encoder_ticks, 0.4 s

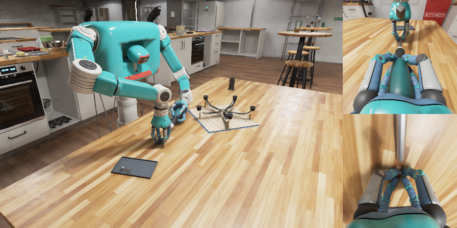R joints 61 50 -80 99 -109 72 -86, 429 -225 13, 0 -1 -100, 87 -50 0, 14, tips 0 -13 123, 13 0 124, 0 14 123, -14 0 123. L joints 21 26 -54 93 -73 20 -124, 382 -38 41, 25 -95 -18, -65 -31 69, 24, tips 0 16 122, 15 0 122, 0 -22 122, -22 0 122. Torso joints 448. Base. Camera 930 -890 512, -51 76 -41, 83 56 0
2745,2612,1132,3176,812,2864,1070,14,0,-13,123,13,0,124,0,14,123,-14,0,123,2283,2339,1436,3108,1217,2278,632,24,0,16,122,15,0,122,0,-22,122,-22,0,122,448,0,0,2048

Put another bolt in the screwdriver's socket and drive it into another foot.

2745,2612,1132,3177,811,2864,1070,2,0,-9,121,7,0,120,0,7,120,-7,0,120,2287,2342,1432,3110,1213,2274,639,9,-2,0,113,-6,-5,109,-7,11,100,10,-5,102,448,0,0,2048
